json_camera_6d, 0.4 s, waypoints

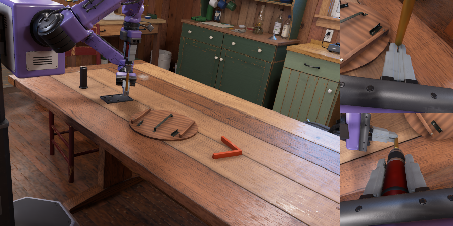R -180 -249 1506, -12 92 38, 58 38 -72, 31. L -203 -98 1583, 10 69 -71, -98 -5 -19, 2. Base. Camera 639, 12 -92 -38
{"right": {"position": [-0.180, -0.249, 1.506], "rotation": [0.806, -0.137, 0.576, 0.580, 0.379, -0.721], "gripper": 0.031}, "left": {"position": [-0.203, -0.098, 1.583], "rotation": [0.162, -0.719, -0.676, -0.981, -0.047, -0.186], "gripper": 0.002}, "base": [0.000, 0.000, 0.000]}

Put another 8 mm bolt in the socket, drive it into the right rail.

{"right": {"position": [-0.180, -0.250, 1.506], "rotation": [0.806, -0.138, 0.576, 0.580, 0.377, -0.722], "gripper": 0.000}, "left": {"position": [-0.204, -0.097, 1.583], "rotation": [0.163, -0.719, -0.675, -0.981, -0.047, -0.186], "gripper": 0.016}, "base": [0.000, 0.000, 0.000]}
